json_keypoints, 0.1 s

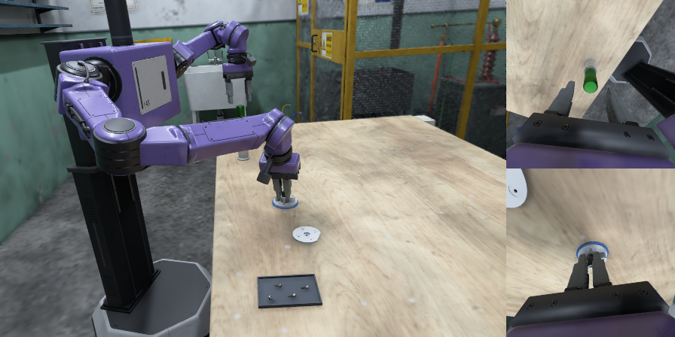R 543 -139 46, 3 33 -95, -100 6 -1, 13. L 334 213 227, 0 0 -100, -80 -60 0, 58. Camera 683 -969 469, -24 89 -38, 97 24 -5
{"right": {"points": [540.1, -177.9, 159.3, 559.7, -139.9, 46.0, 526.5, -137.8, 45.8]}, "left": {"points": [334.4, 213.1, 346.9, 303.1, 189.5, 227.0, 365.4, 235.9, 226.8]}}

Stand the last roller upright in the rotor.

{"right": {"points": [539.9, -178.6, 158.2, 556.2, -140.2, 44.8, 527.7, -138.4, 44.9]}, "left": {"points": [334.3, 213.1, 346.9, 303.1, 189.5, 227.0, 365.4, 235.9, 226.8]}}
